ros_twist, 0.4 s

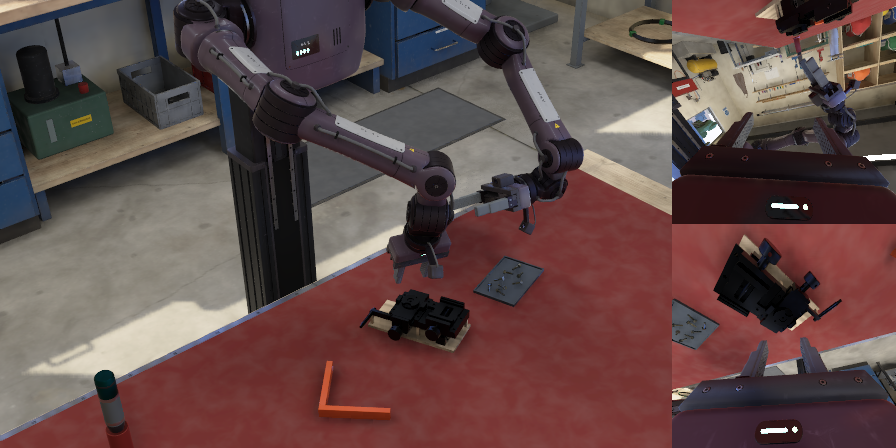R 472 -39 133, -37 11 -92, -31 -95 1, 46. L 424 157 182, -16 -99 4, 92 -14 36, 87. Base. Camera 1617 -1002 1263, -68 47 -56, 59 80 -5

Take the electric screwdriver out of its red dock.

right_twist: {linear: {x: -0.003, y: 0.001, z: 0.071}, angular: {x: 0.00, y: 0.00, z: 0.00}}
right_gripper: {position: 0.046}
left_twist: {linear: {x: -0.001, y: -0.002, z: 0.072}, angular: {x: 0.00, y: 0.00, z: 0.00}}
left_gripper: {position: 0.087}
cmd_vel: {linear: {x: 0.000, y: 0.000}, angular: {z: 0.000}}
